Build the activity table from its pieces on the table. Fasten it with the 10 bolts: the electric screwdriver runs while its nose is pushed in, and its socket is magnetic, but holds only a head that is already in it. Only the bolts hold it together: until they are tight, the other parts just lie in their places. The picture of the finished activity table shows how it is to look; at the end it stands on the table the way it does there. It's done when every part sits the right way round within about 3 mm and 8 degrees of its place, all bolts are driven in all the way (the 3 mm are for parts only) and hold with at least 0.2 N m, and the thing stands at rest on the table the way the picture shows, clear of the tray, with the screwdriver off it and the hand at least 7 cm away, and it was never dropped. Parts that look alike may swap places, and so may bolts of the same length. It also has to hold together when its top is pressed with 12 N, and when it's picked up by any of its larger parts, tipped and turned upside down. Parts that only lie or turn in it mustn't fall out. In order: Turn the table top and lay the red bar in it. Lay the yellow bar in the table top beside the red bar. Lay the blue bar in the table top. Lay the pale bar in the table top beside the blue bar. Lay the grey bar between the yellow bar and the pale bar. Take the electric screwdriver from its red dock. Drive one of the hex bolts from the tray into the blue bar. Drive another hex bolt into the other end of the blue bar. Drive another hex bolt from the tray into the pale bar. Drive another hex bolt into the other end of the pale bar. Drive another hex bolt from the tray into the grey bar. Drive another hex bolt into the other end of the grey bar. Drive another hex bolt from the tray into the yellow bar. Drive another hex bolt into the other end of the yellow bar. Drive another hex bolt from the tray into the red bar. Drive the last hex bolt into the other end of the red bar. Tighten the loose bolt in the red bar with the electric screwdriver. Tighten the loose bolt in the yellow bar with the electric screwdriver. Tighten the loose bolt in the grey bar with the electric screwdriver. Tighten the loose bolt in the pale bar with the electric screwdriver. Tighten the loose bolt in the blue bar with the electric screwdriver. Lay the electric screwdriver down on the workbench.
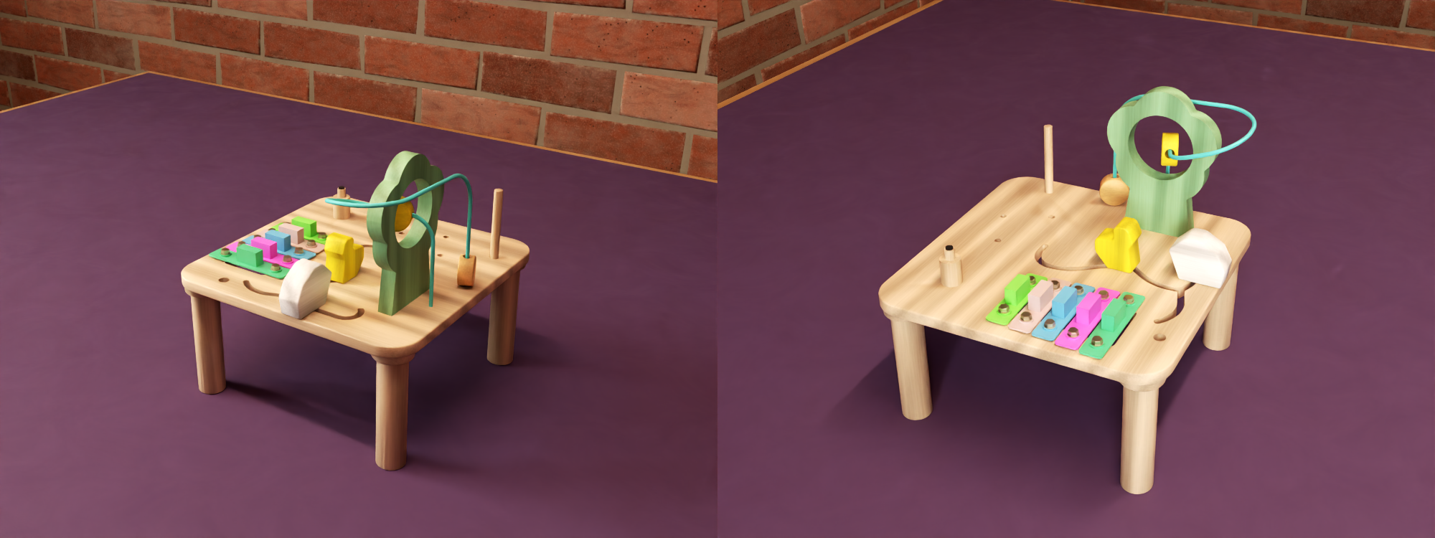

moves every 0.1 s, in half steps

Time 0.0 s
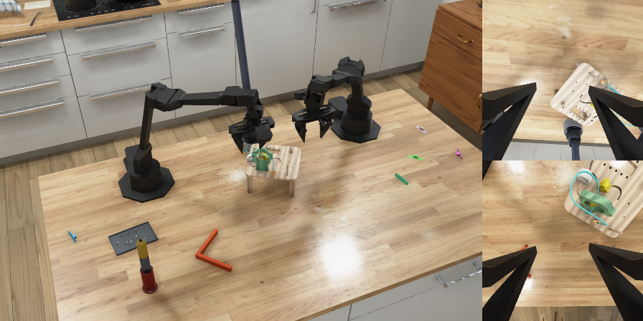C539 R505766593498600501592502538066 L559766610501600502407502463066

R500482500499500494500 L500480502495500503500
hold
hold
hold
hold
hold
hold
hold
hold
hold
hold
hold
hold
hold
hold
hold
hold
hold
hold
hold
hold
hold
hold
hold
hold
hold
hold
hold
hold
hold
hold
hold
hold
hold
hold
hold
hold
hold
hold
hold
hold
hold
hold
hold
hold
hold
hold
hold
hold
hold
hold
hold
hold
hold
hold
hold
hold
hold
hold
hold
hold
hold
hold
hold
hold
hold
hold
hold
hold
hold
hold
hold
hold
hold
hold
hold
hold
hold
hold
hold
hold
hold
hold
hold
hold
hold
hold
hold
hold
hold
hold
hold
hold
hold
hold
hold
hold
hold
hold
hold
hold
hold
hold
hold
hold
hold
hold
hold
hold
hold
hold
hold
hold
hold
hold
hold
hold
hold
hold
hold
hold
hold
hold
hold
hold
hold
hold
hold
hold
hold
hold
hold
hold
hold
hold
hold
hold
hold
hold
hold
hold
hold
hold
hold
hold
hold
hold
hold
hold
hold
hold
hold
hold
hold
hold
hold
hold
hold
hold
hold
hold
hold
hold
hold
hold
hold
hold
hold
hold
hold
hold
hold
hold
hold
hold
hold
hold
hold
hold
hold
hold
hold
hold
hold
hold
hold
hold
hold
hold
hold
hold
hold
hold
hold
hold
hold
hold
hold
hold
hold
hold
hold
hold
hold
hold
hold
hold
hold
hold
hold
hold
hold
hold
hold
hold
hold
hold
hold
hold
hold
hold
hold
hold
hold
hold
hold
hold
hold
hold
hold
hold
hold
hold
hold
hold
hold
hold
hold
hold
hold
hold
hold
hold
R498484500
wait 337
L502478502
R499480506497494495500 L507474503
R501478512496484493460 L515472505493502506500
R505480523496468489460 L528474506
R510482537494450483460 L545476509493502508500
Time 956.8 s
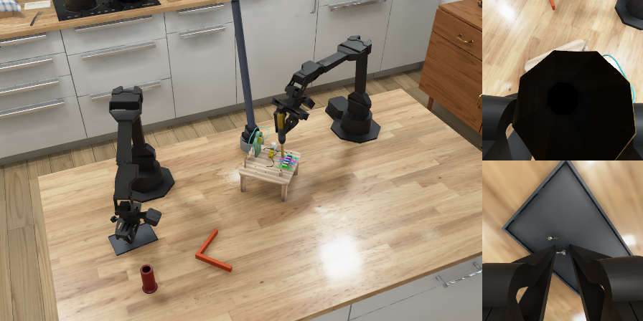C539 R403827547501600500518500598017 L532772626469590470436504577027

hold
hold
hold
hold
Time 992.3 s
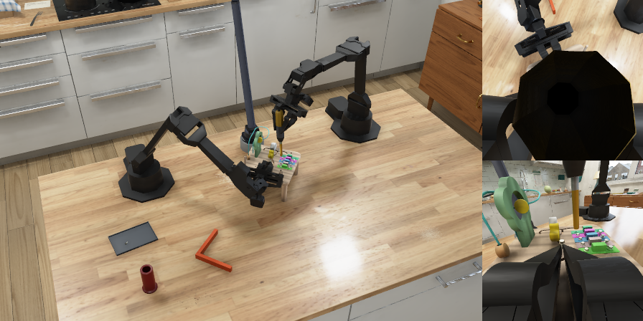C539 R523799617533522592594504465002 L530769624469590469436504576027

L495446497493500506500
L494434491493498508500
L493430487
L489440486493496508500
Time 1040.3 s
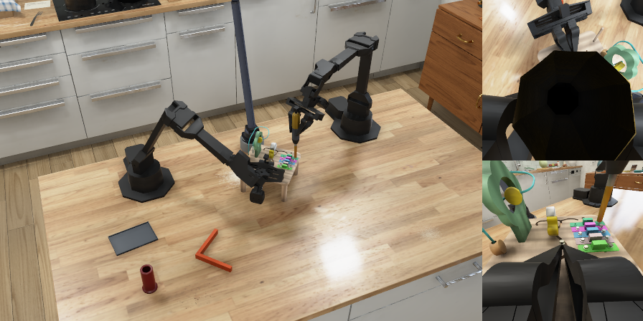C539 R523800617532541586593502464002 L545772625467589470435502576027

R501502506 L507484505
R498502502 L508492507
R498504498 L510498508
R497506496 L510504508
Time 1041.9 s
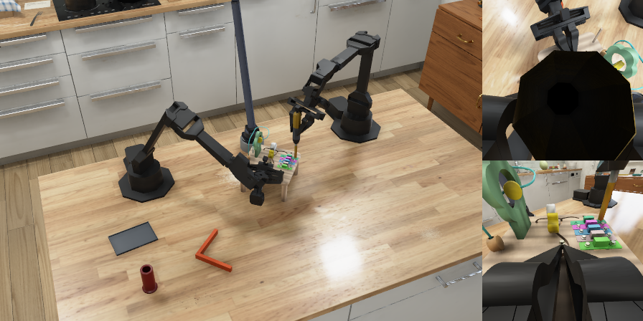C539 R523802617533539586593501464002 L545772626465588468435502576027

L486458482500500500500
L488452484
L492446489
L494452491
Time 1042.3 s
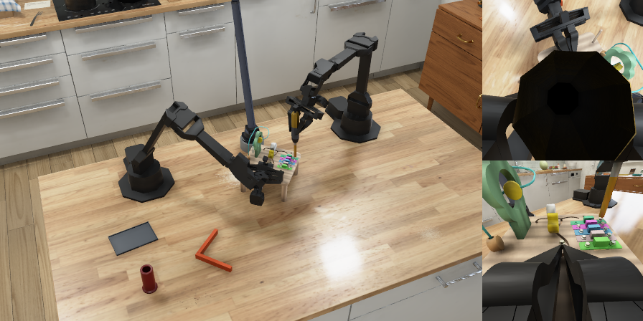C539 R523802617533539586593501464002 L544770625467590470436502577027

L496462491
R501496496502500500500 L496466491
R505482495509500496500
R507476492517500492500 L496470491
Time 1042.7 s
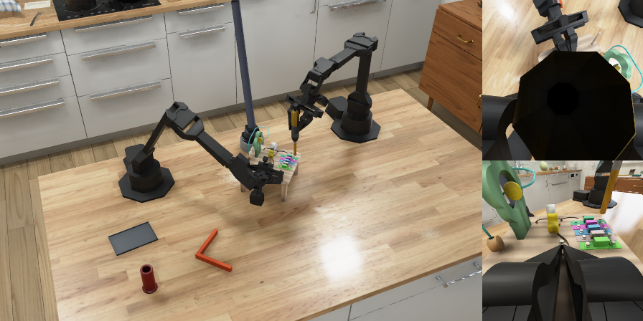C539 R523802617533537587593501464002 L544769625467590471436502577027

R507472492522500489500
R507472492523502485500
R505476493525502484500
R503480495519502486500
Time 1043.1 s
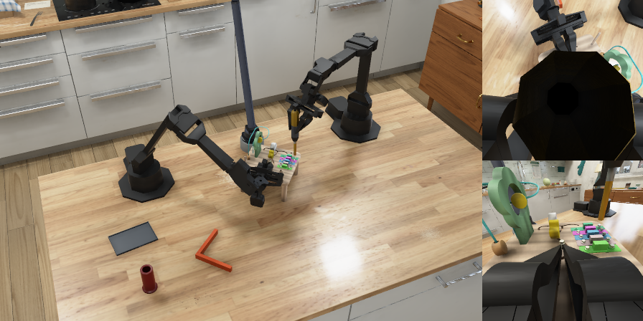C539 R523800617534525591594502465002 L544769624467590471436502577027

R501482496
hold
hold
hold
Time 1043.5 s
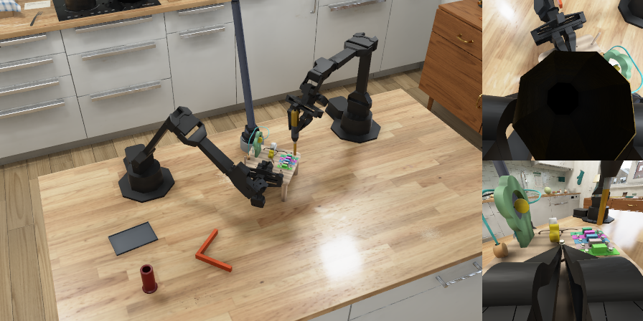C539 R523799617534520592594501465002 L544769624467590471436502577027

hold
hold
hold
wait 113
L497468495
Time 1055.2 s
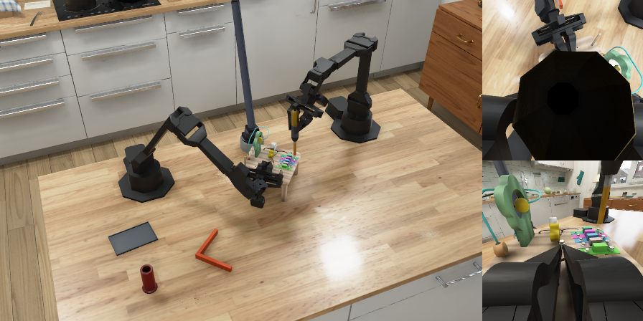C539 R523800617534520592594502465002 L544769624467590470436502577027

L496454493
L492442493493500506500
L489434494493502506500
L482438494
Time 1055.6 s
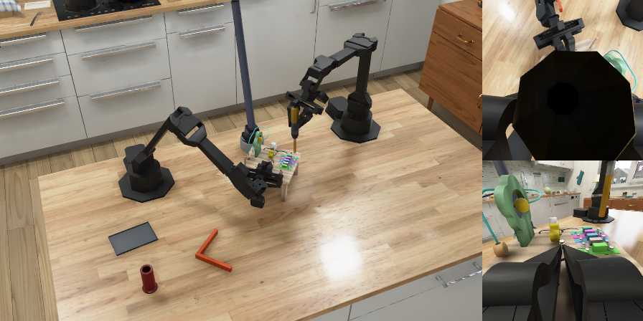C539 R523800617534520592594502465002 L543764624467590470436502577027

L476450493493504506500
L470462492
L465470489493504508500
L460470484
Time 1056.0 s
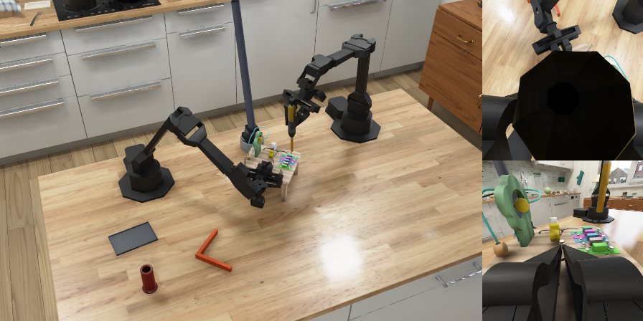C539 R523800617534520592594502465002 L540762622466589470437502578027

L453470481493504508500
L449470480
L444470479
L444470477493504508500
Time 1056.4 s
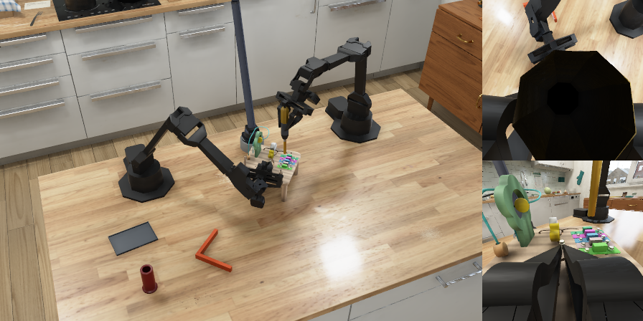C539 R523800617534520592594502465002 L533762619465589471438502579027

L444468475
L444466475
L444466475493504506500
L448468478
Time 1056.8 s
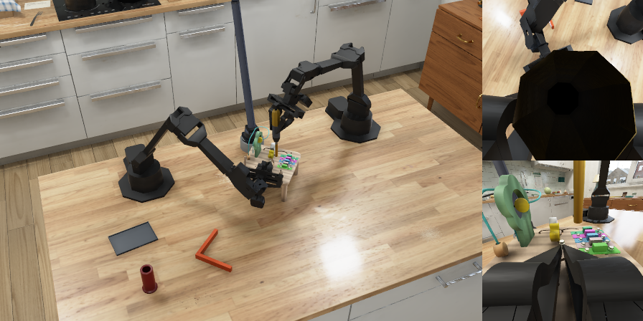C539 R523800617534520592594502465002 L525762615465589471440502580027

L453468481493504508500
L462468485
L472468492493504508500
L479468496
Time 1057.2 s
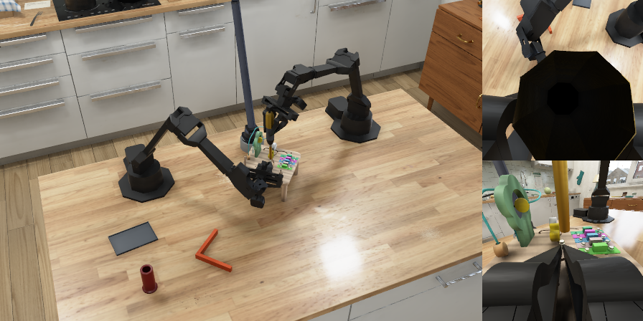C539 R523800617534520592594502465002 L520763612464589471441502581027

L484468501
L489468504
L494464509
L499462513
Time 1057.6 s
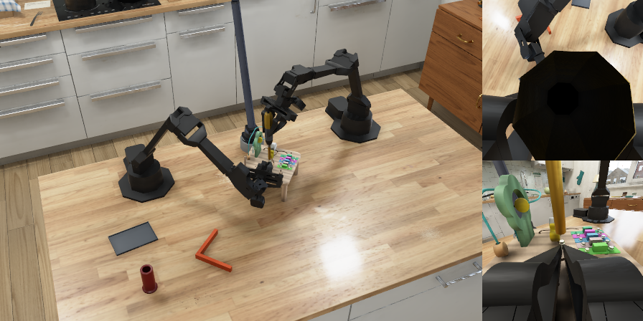C539 R523800617534520592594502465002 L519763612464589471441502581027

L501462512
hold
hold
hold
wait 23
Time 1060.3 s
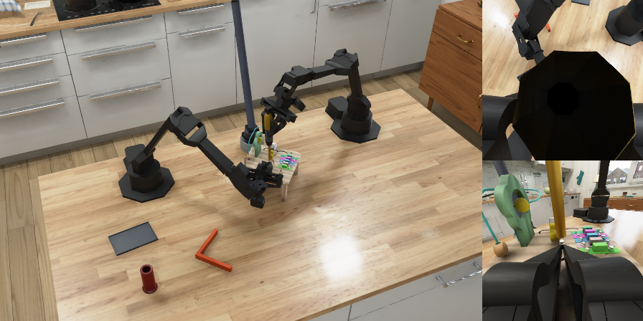C539 R523800617534520592593502465002 L519764613465589472442502581027

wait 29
L500452510
L501454514
L503456516
L504454518
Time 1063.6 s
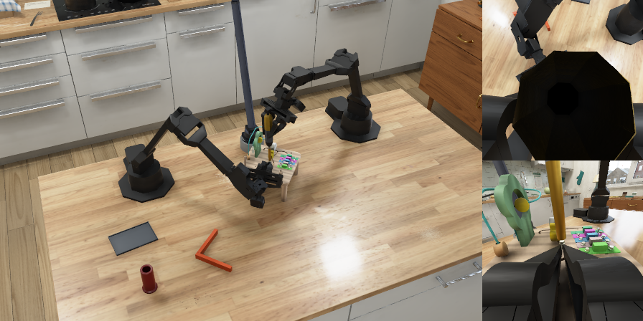C539 R523800617534520592593502465002 L519765613465589472442502581027

L503454516
L503454514
L502454512
L502454510
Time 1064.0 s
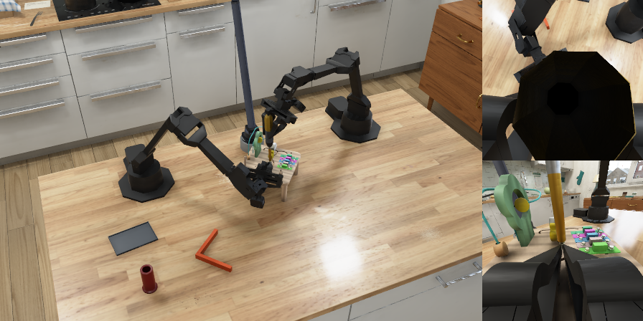C539 R523800617534520592593502465002 L520767614465589472442502581027

L502456510
L502460512
L502462512
L502464512
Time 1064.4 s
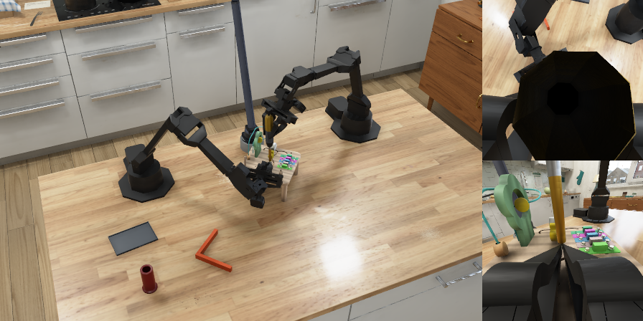C539 R523800617534520592593502465002 L520767614464589471442502581027

hold
hold
L500464508493492506500
L501464506493480506500
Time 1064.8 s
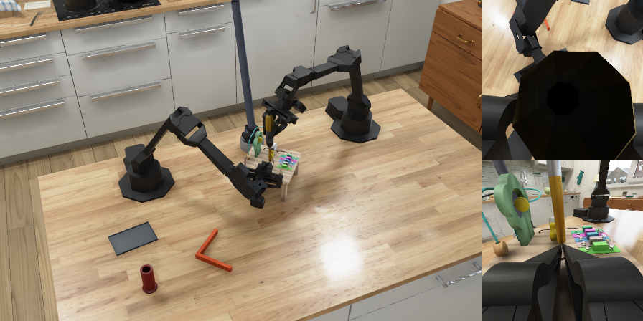C539 R523800617534520592593502465002 L520767615464588471441502581027

L501464506493472506500
L503464505493470506500
L501464506493478506500
hold
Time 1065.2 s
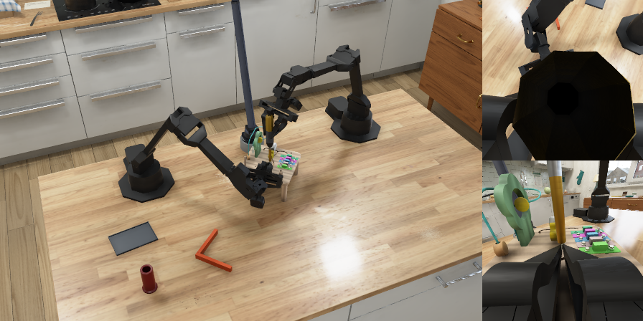C539 R523800617534520592593502465002 L521767614469588465429503570027

hold
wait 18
L501466504
L502466502495506505500
L502466502495512507500
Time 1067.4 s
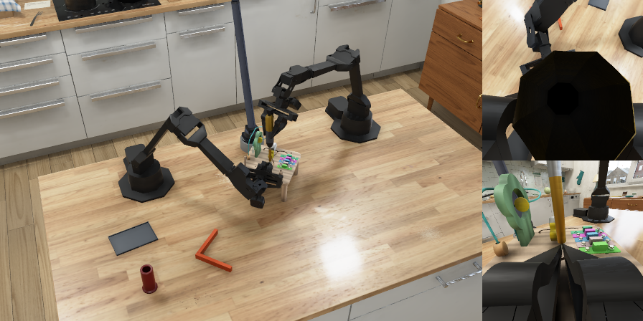C539 R523800617534520592593502465002 L521767614470588464428504569027

L504466501495518507500
L504466501495520507500
L502468500495516507500
hold
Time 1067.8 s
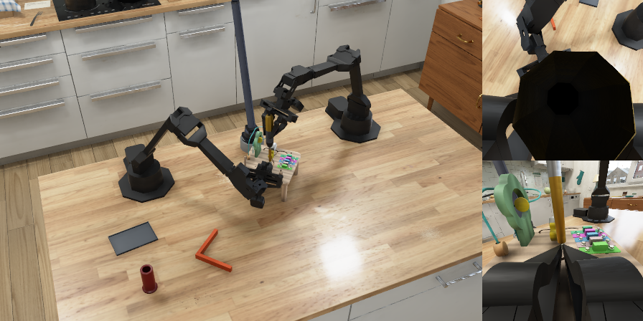C539 R523800617534520592593502465001 L520767614466588468435503576027

L502468498
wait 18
L504468499
L502468502495494505500
L501468504495484505500
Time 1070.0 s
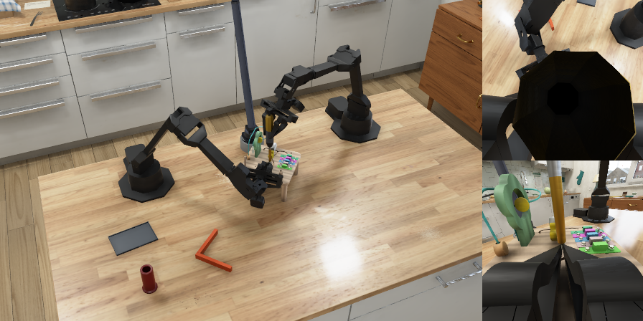C539 R523800617534520592593502465002 L520767614465588468436503577027

L499468506493476506500
L500468508493472504500
L499468506493476504500
L494468501493484506500
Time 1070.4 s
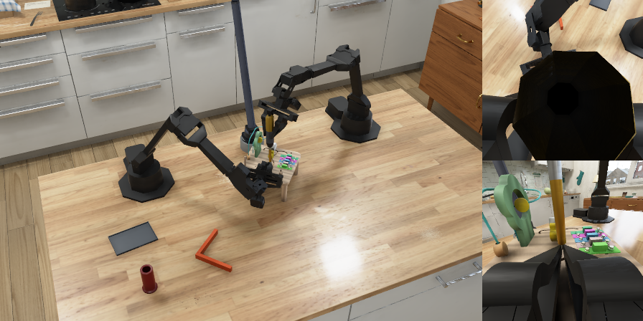C539 R523800617534520592593502465002 L521767614471588463425503567027

L492468500
L491468498
hold
hold
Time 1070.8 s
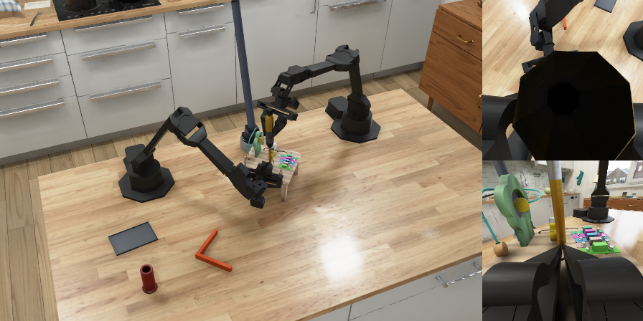C539 R523800617534520592593502464002 L521767614472588462423504564027

hold
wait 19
R504484497501500496515
R504484497501500496508
hold
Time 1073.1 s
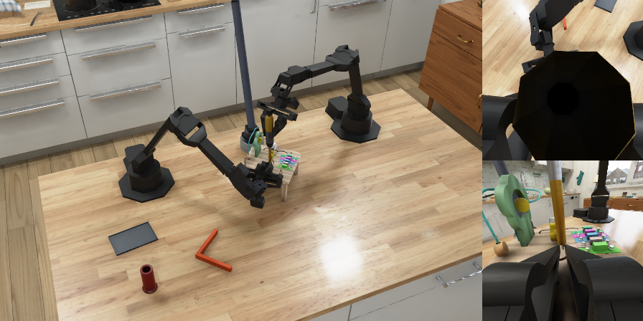C539 R523800617534519592594502465009 L521767614472588462423504564027

hold
R505482497499502494500
R505474493 L492462500
R503464487496502493500 L492456500
R502460481492502493500 L492454500
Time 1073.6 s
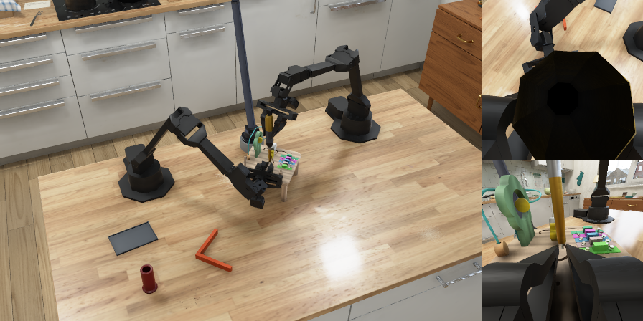C539 R523800617534519592594502465009 L520766614472588462423504564027

R501458477489502494491 L494454499
R505460487477500499500 L498458498495504507500
R510464500466500503500 L501460496495506505500
R511470512464500504500 L506458499495508505500
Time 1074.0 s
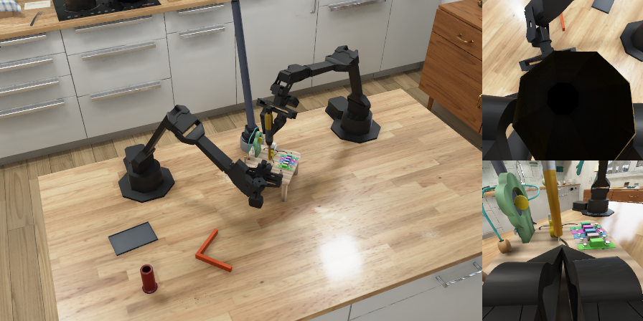C539 R522799615534530589593503464000 L520765614472588463425504566027

R510474520468500503500 L510454500495508505500
L518452506495506507500
R506474509487500497500 L524448515495506507500
L530448526495508507500
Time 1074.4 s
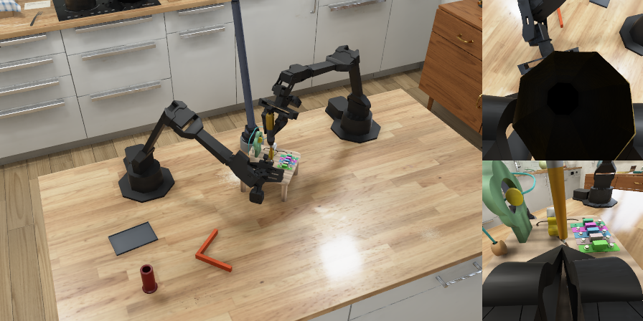C539 R523800617532540586593503464000 L522766615472589465427503569027

L533448532493508508500
L536452533494508509500
L538458533494508509500
L538462533494508509500
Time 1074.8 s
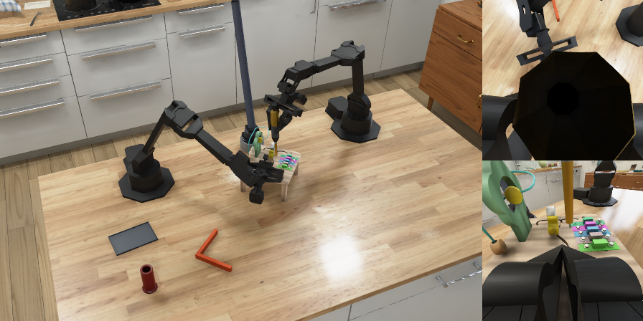C539 R523800617532541586593503464000 L526766621470590468431503572027

L540464533493508508500
L535466531493508508500
L530468528493508508500
L523470522493506508500
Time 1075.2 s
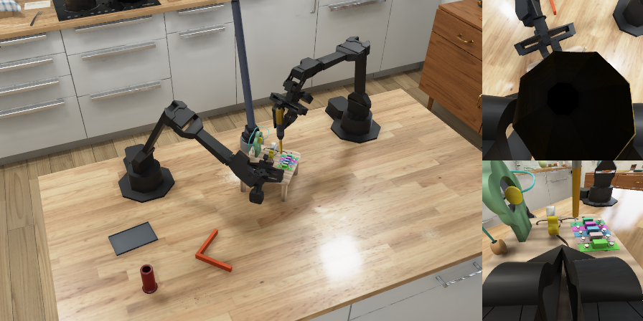C539 R523800617532541586593503464000 L531767625469590470434502575027

L517472515493506508500
L512470508
L509468504
L505466505
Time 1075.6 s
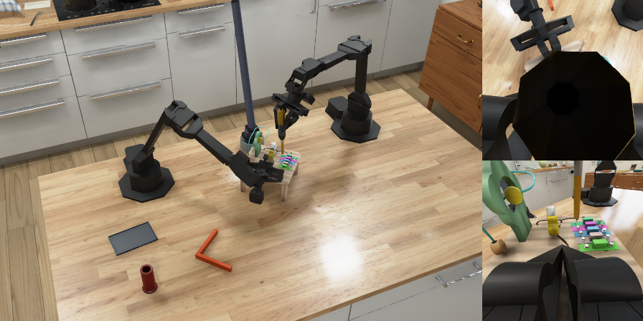C539 R523800617532541586593503464000 L532769627469590471436502577027

L502464508
L500462508
L497462507
hold
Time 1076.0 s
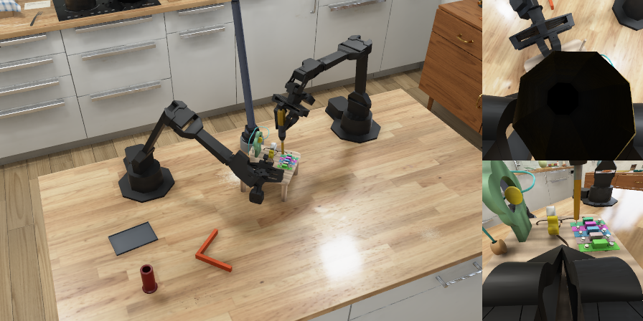C539 R523800617532541586593503464000 L532770627469590471436502577027

hold
hold
hold
hold
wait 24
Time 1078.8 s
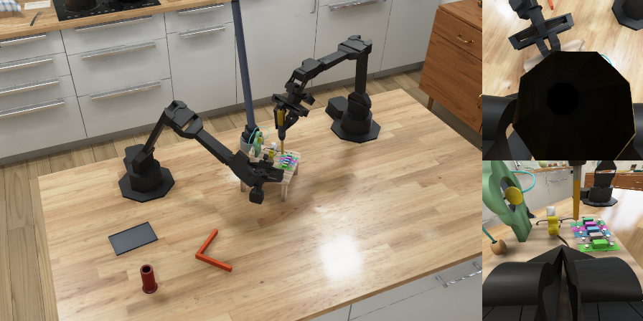C539 R523800617532541586593502464000 L532770627468590471436502577027

hold
hold
hold
hold
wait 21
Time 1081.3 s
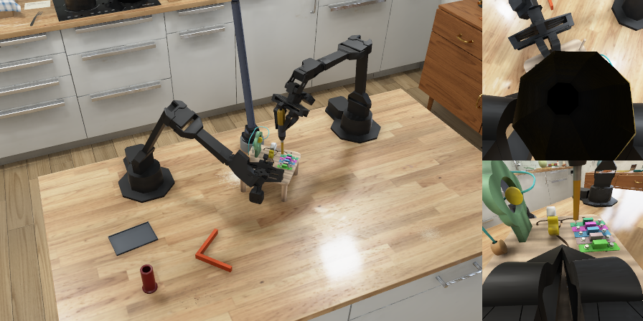C539 R523800617532541585593502464000 L532770628468590471436502577027

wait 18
L501462506
L504464511
L505466513
L505464515
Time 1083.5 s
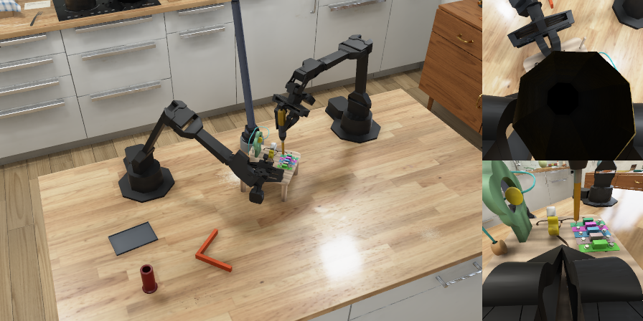C539 R523800617532541585593502464000 L533770628469590471436502577027

L502464512
L502464510
hold
L499462506
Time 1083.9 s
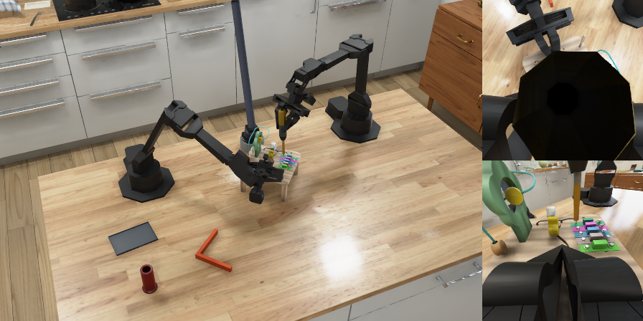C539 R523800617532541585593502464000 L533771629468590471436502577027

L499462504
L497464505
L496464503
hold
L496466503
L496468503
L496470503
L496470503
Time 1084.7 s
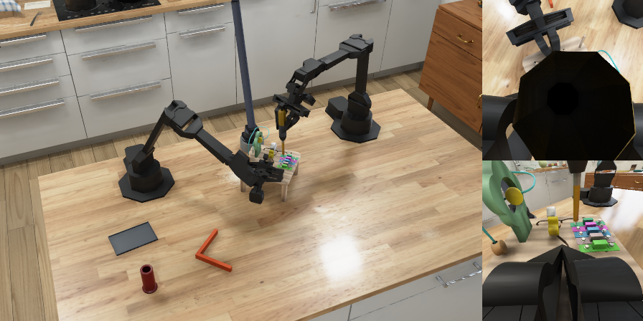C539 R523800617532541585593502464000 L533771629468590471436502577027

hold
hold
hold
hold
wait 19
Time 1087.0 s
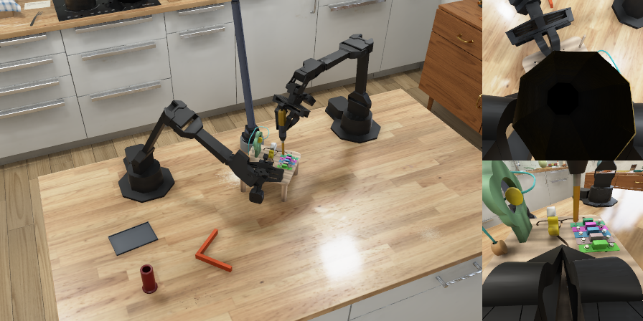C539 R523800617532541585593502464000 L533771629468590470436502577027

hold
hold
hold
hold
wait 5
